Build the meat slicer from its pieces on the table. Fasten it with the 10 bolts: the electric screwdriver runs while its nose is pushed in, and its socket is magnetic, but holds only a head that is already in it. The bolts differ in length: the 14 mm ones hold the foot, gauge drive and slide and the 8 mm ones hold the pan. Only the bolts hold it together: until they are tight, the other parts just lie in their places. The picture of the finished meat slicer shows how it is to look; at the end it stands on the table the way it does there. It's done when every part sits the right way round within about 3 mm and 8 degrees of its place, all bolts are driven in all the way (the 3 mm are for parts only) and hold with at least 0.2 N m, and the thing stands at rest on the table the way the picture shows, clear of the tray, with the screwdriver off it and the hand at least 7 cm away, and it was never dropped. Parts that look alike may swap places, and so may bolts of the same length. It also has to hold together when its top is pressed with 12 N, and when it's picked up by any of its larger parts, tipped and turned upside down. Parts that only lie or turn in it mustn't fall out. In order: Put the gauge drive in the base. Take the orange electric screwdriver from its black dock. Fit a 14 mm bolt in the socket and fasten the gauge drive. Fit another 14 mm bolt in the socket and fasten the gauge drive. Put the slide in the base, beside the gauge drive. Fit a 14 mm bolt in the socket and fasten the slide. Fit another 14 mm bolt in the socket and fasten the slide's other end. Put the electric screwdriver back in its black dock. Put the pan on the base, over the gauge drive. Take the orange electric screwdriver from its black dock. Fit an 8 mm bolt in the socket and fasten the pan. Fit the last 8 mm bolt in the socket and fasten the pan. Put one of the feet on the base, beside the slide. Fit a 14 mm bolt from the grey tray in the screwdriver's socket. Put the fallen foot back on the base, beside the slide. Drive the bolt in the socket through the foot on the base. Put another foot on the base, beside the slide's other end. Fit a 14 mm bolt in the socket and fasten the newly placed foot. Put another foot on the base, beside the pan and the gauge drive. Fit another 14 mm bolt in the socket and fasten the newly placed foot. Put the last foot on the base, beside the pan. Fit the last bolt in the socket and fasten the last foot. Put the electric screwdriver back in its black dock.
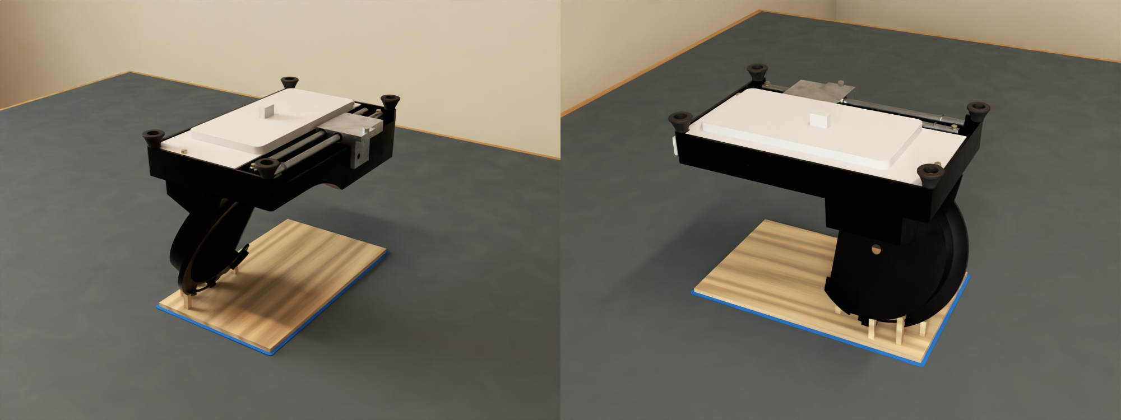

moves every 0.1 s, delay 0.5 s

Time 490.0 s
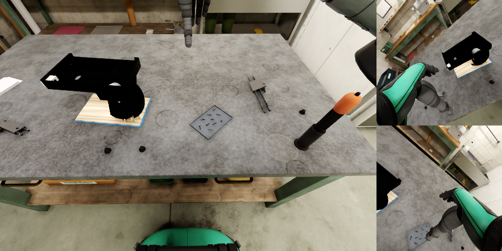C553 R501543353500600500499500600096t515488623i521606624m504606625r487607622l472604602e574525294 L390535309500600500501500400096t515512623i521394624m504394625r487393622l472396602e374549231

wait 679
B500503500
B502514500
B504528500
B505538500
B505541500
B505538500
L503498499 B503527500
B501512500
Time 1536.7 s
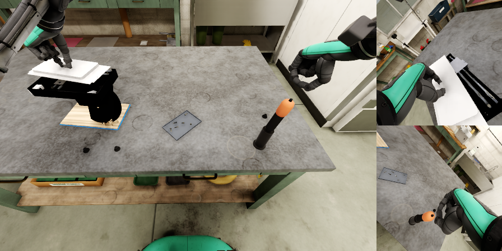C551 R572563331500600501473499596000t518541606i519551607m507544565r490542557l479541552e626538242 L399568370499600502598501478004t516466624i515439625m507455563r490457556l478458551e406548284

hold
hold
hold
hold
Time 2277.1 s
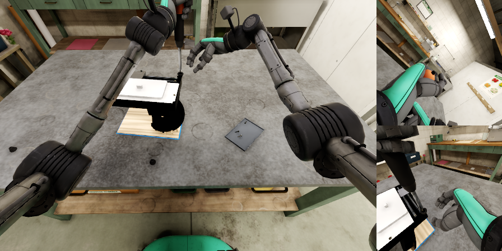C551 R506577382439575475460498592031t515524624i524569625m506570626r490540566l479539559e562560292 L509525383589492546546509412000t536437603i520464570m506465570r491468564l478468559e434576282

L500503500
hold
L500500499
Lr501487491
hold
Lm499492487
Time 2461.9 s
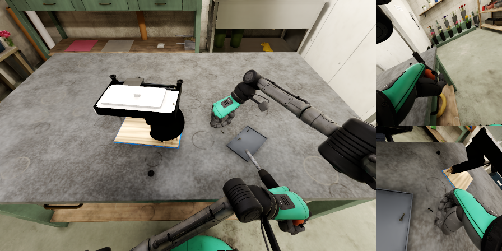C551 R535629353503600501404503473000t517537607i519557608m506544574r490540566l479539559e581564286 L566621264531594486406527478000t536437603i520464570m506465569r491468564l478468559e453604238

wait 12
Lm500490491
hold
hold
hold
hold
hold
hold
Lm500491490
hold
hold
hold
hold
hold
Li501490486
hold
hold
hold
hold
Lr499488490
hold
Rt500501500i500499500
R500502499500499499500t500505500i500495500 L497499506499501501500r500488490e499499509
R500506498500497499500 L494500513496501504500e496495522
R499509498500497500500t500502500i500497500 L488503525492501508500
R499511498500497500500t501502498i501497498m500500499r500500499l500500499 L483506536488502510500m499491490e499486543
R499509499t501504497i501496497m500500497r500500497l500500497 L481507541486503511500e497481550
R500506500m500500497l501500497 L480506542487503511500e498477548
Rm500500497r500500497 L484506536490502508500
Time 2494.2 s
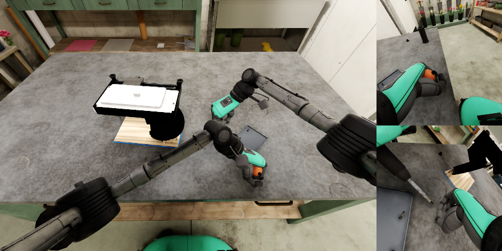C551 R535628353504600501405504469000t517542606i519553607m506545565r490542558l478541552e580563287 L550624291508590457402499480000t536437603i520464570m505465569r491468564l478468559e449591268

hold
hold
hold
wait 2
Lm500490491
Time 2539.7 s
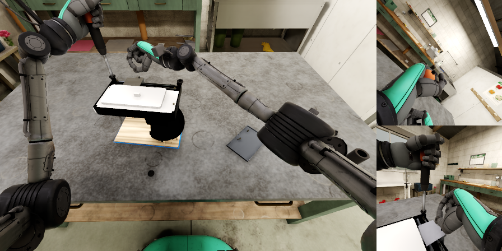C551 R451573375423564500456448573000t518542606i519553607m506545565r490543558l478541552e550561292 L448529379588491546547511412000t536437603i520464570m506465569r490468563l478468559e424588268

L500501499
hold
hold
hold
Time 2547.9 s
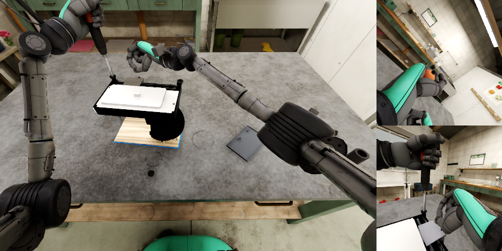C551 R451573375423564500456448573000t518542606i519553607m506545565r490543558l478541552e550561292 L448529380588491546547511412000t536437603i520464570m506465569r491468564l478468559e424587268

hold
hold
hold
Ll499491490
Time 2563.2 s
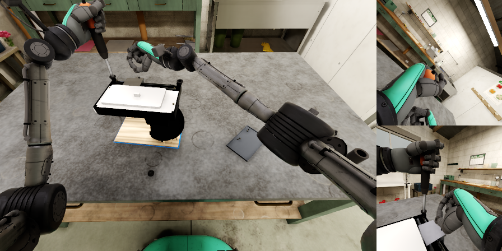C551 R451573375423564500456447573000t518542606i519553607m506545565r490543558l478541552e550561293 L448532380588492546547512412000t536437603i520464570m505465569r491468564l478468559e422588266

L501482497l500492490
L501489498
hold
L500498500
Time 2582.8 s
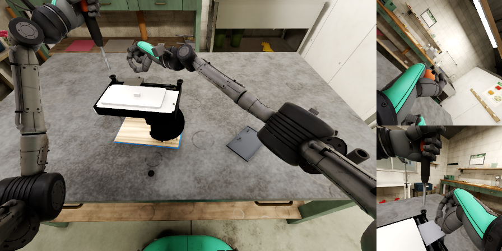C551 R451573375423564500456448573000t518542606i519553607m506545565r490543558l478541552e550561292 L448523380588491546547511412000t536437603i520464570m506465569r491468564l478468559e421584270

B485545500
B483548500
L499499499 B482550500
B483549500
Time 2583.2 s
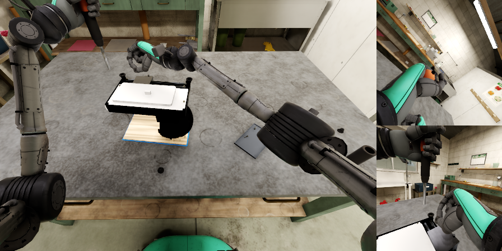C551 R451573375423564500456448573000t518542606i519553607m506545565r490543558l478541552e550561292 L448523380588491546547511412000t536437603i520464570m506465569r491468564l478468559e422584270

B483548500
B484546501
B485543500
B487538500
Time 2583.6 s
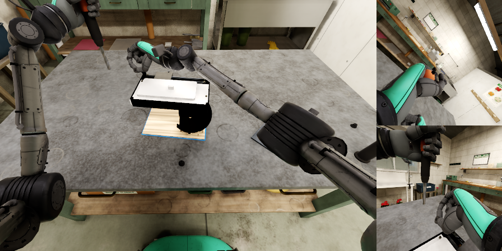C551 R451573375423564500456448573000t518542606i519553607m506545565r490543558l478541552e547561291 L448523380588491546547511412000t536437603i520464570m505465569r491468564l478468559e419584269

B489532500
Lm500491491 B491526500
B493519500
Li502491486l500490490 B496511500
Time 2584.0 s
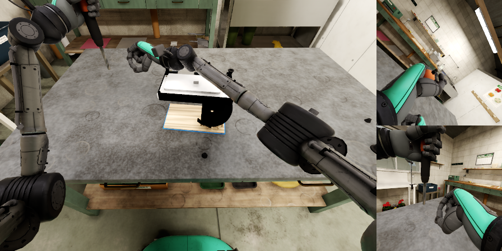C551 R451573375423564500456448573000t518542606i519553607m506545565r490543558l478541552e550561292 L448523380588491546547511412000t536437603i520464570m505465569r491468564l478468559e422585270

hold
hold
hold
hold
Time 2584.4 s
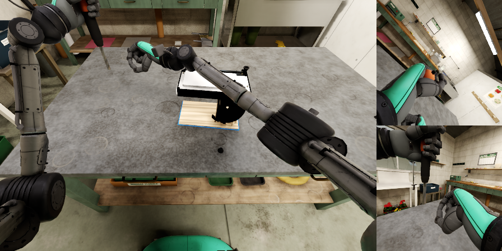C551 R451573375423564500456448573000t518542606i519553607m506545565r490543558l478541552e551561292 L448523380588491546547511412000t536437603i520464570m505465569r491468564l478468559e422585270

hold
hold
Lm501491490
hold
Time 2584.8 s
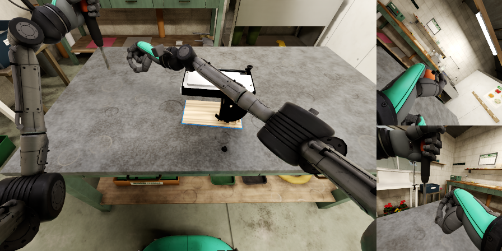C551 R451573375423564500456448573000t518542606i519553607m506545565r490543558l478541552e550561292 L448523380588491546547511412000t536437603i520464570m505465569r491468564l478468559e422585270

hold
hold
hold
hold
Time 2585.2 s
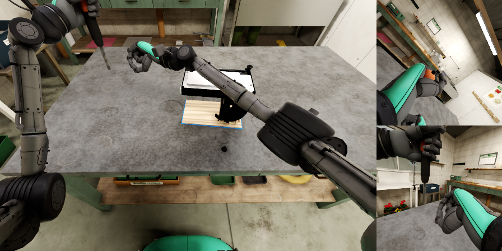C551 R451573375423564500456448573000t518542606i519553607m506545565r490543558l478541552e550561292 L448523380588491546547511412000t536437603i520464570m505465569r491468564l478468559e422585270

Lm500490491
hold
hold
Lm499491491
hold
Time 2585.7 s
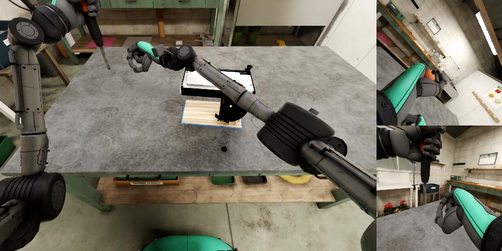C551 R451573375423564500456448573000t518542606i519553607m506545565r490543558l478541552e550561292 L448523380588491546547511412000t536437603i520464570m506465569r491468563l478468559e422585270

Ll499491490
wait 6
Ll500490490
hold
hold
hold
Rt501501501i500499502 Ll500491490
Rt501491511i497515515m500500502r500500501
Rt499469519i495537519m500501503r500500502l501500502
Rt496457516i497546512m500498508r500497504l501499504
Rt498462506i499536500m500499508r500499504l500499503 Li501490486m500491491
Rt499477499r500500502l501498504
Rt500487497r500500502l500498503
Rr500500502
Rr500500502l500500502
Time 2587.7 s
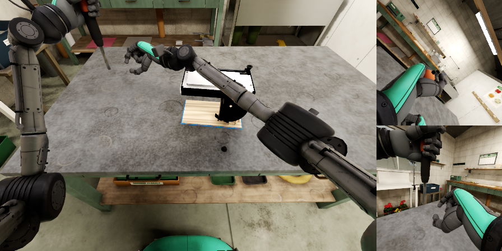C551 R451573375423564500456448573025t517522622i515580626m506545567r490542559l479541553e550561292 L448523380588491546547511412000t536437603i520464570m505465569r491468563l478468559e422585270

Rr500500502
hold
hold
Rr500499501
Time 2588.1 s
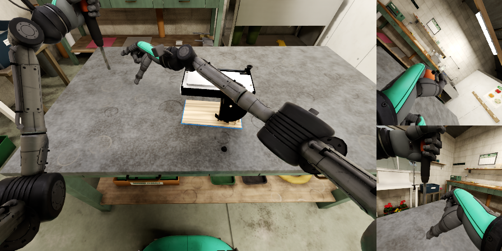C551 R451573375423564500456448573069t515489624i515603625m506544574r490541563l479538558e550561292 L448523380588491546547511412000t536437603i520464570m505465569r491468564l478468559e422585270

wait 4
Lm501491491
hold
R502500497t500505502i500498501
R507501492499500500500i500495502
R514503485498501499500t500513503i500487503m500500497r500501498l500501498
R521506476496501499500t500522504i501476503r500500497l501500497
R526507469495501499500t500520503i501481502m500500497r500500497l501500497 Lm500491491
R530507465494502498500t500522501i501481499m500500497r500500497l501500497
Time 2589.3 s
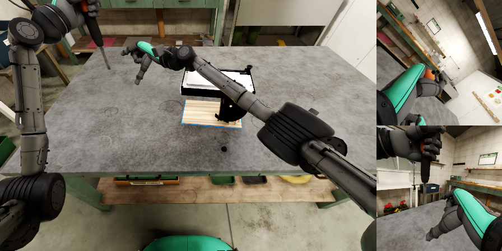C551 R451573375423564500456448573071t515488623i515603625m506544574r490540566l479539560e551561292 L448523380588491546547511412000t536437603i520464570m506465569r491468563l478468559e422585270

R531507463494502498500t500491498i499512498m500500503r500500502l500500502
R531507463494501498500t500495496i499514497r500500502l500500502e547495485 Lm499491491
R531508463494501498500t500497497i499511497 Li502491486
R531508463494501498500t500499498i500507497m500500501r500500502l500500502
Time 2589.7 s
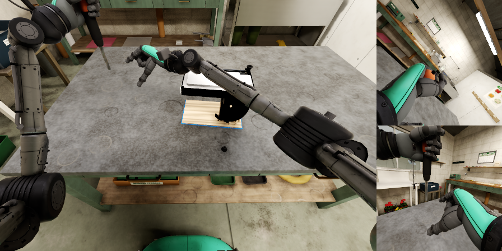C551 R456575369424565499456450575049t515501626i515586628m506544572r490540564l479539558e562563291 L448523380588491546547511412000t536437603i520464570m506465569r491468563l478468559e422585270

R531509462493501498500t500493499i500514498
R531509463494501498500t500498500i500507499 Ll499491490
R531510463494501498500t500505500i500498500
R532510464494501498500t500506500i500489500
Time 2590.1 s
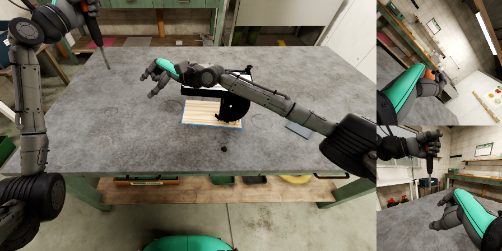C551 R469578354425567496458458580039t515508626i515580629m506544573r490540564l479539558e583562286 L448523380588491546547511412000t536437603i520464570m506465569r491468564l478468559e422584270

R533510468494501499500t500505500i500488500 Ll500491490
R534513475494501498500t500503500i500496500
R534517485494501498500t500503500i500495500
R535523495494501498500t500503500
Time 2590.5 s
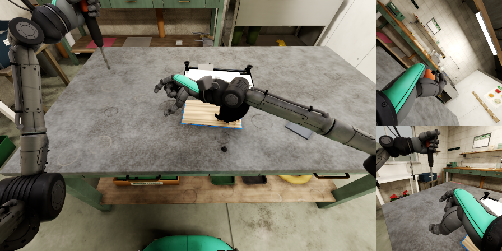C551 R483582338427568492459466585047t515506624i515592625m506544574r490540566l479539560e599563275 L448523380588491546547511412000t536437603i520464570m505465569r491468564l478468559e422584270

R537526503494501498500t500503500i500495500
R538527507494502498500t500504500i500497500
R538527509494502498500t500504500i500496500
R539527508494501498500t500504500
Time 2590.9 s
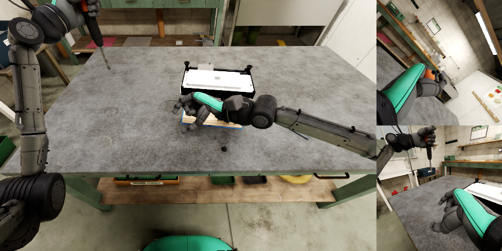C551 R497587324428569488461474588034t515513624i515579626m506544574r490540566l479539560e612559262 L448522380588491546547511412000t536437603i520464570m505465569r491468564l478468559e422584270

R540528508494501498500t500504500i500497500 Lm500490491
R539529508495502498500t500502500i500497500
R538528508495502498500t500508498i501491498m500500499r500500498l500500499e501502495
R536526508495502498500t501515497i502484496m500500497r500500497l500500497
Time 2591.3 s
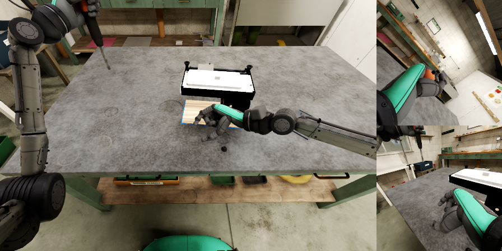C551 R513598324430569484463483591028t515516624i515575626m506544574r490540566l479539560e618555254 L448523380588491546547511412000t536437603i520464570m505465569r491468564l478468559e422584270

R531521507496502499500i501487497r500500497
R522515504497501499500t501509498i501491498m500500497r500500497l501500497 Ll500491490
R513508503498500499500t499492502i498511503m500500502r500500502l500500502
R505503502r500500502l500500502
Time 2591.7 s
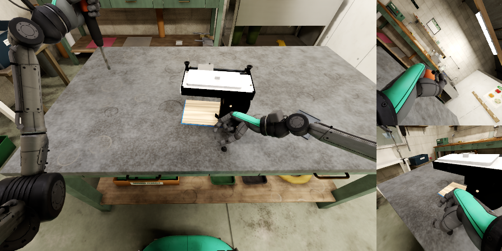C551 R530610327431570480465492593022t515521624i515572626m506544574r490540566l479539560e620557249 L448523380588491546547511412000t536437603i520464570m505465569r491468564l478468559e422584270

hold
Rm500500502r500500502l500500501
R500499499r500500501
hold
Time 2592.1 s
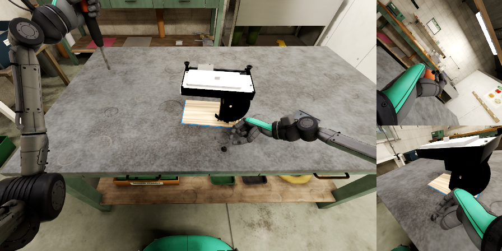C551 R543620330432569477467499594000t516535622i517556622m506544571r490540563l479539557e620558248 L448523380588491546547511412000t536437603i520464570m505465569r491468564l478468559e422585270

Lm501491491
hold
hold
hold
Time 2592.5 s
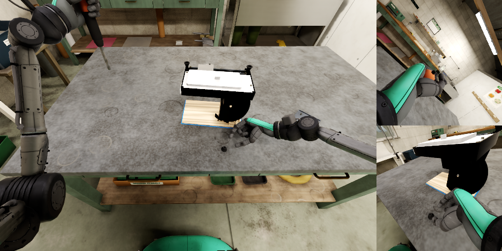C551 R544621331432569476466500594016t515525624i515569625m507544574r490540566l479539559e619559249 L448523380588491546547511412000t536437603i520464570m505465569r491468564l478468559e422585270

Lm500491491
hold
Li501490486
Lm499491491
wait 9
R499501499 Ll501491490
R495504499
R491508497
R488513496500501500500
R487514495 Lm500491491l501492491
R488512495
R491509496
R495506498500500500500
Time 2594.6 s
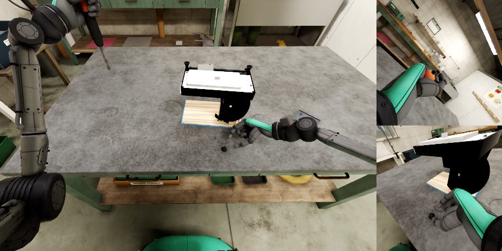C551 R543622330432569476467500594016t515525624i515569625m507544575r490540566l479539559e619559249 L448523380588491546547511412000t536437603i520464570m505465569r491468563l478468559e422585270

R497503499 Ll500492491
hold
hold
hold
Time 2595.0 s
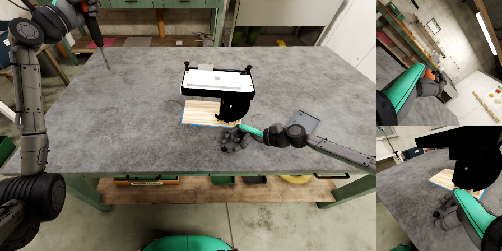C551 R538628328432569477467500594016t515525624i515569625m507544575r490540566l479539559e617562250 L448523380588491546547511412000t536437603i520464570m505465569r491468564l478468559e422585270

hold
Li502491486
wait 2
Lm501491490
hold
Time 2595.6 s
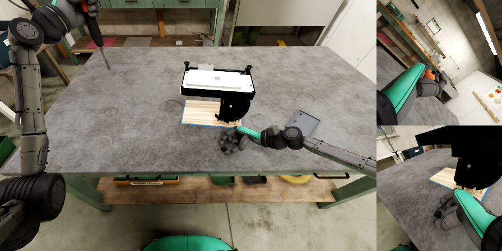C551 R536629328432569477467500594016t515525624i515569625m507544575r490540566l479539559e617564250 L448523380588491546547511412000t536437603i520464570m506465569r491468563l478468559e422585270

hold
hold
R501500499
Lm500491491l500492491
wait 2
Rt500504500i500495500 Lm499490491
hold
Rt500504500i500495500
Rt500503500i500495500
Rt500503500i501495500
Rt500503500i501494500
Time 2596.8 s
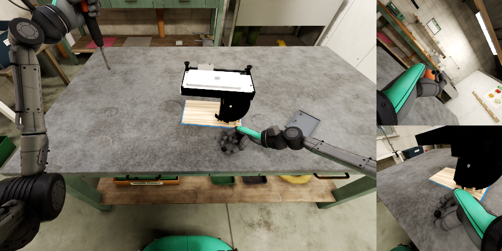C551 R537629328432569477467500594015t515526624i515568626m507544575r490540566l479539559e617564250 L448523380588491546547511412000t536437603i520464570m506465569r491468563l478468559e422585270

Rt500503500i501494500
Rt499504500i500494500
Rt500502500i500497499m500500499
Rt501506498i501493497m500500497r500501498l500501498
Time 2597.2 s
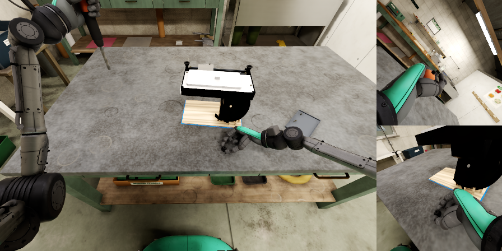C551 R537629328432569477467500594008t515530624i515562626m507544575r490540566l479539559e617564250 L448523380588491546547511412000t536437603i520464570m505465569r491468564l478468559e422585270

Rt501507498r500500497l501500497
Rt500509498i501491498m500500497r500500497l501500497
Ri501492498m500500497r500500497l500500498
Rm500500497r500500497l500500498
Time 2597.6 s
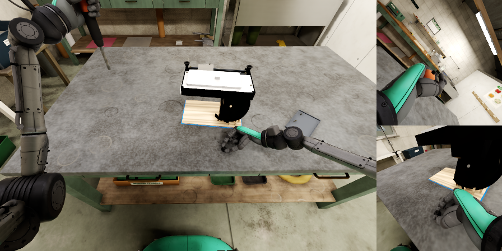C551 R537629328432569477467500595004t515532625i516558627m507544575r490540566l479539559e617564250 L448523380588491546547511412000t536437603i520464570m505465569r491468564l478468559e422585270

Rm500500497r500500497l500500498 Lm500491491
Rt501508498m500500497r500500497l500501498
Rm500500497r500501498l500501498
Rm500500497 Li501490486
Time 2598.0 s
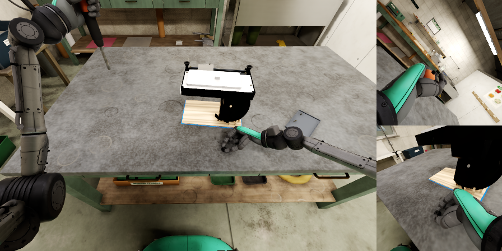C551 R537629328432569477467500595003t515532625i516557626m507544571r490540562l479539556e617564250 L448523380588491546547511412000t536437603i520464570m505465569r491468564l478468559e422585270

Rr500501499l500501499
Rr500501499
hold
Rr500501499
R500499500
R500497500500500499500
R499495499502500493500
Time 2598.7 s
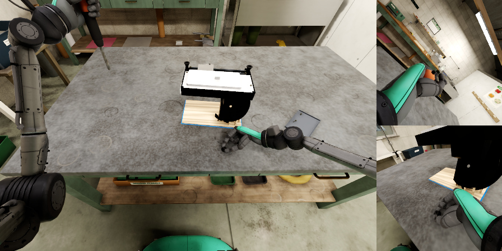C551 R537629328432569477467500595003t515532625i516556626m507544565r490542558l478541552e617564250 L448523380588491546547511412000t536437603i520464570m505465569r491468564l478468559e422585270

R498494499504500487500
R497494498506499483500e505475511
R496495498507499481500
R496495498507500480500
R496497497508500477500
R496496498510500473500
